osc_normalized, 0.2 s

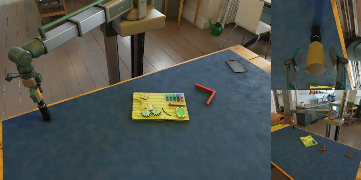R 460 -716 178, 0 0 -100, -94 34 0, 63. Base. Camera 1320 -602 872, -66 33 -67, 45 90 0

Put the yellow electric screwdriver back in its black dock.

[0.000, 0.000, 0.000, 0.000, 0.000, 0.000, -0.30, 0.000, 0.000, 0.000]
